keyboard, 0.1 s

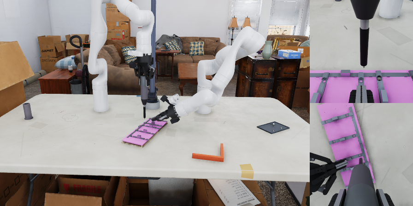R -53 321 1254, 0 100 1, -75 -1 66, 38. L 5 514 1221, -79 49 37, 43 0 90, 0. Camera 585, 0 33 94, 100 0 0

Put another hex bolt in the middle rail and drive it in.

R> d1 f8 x10 L> f5
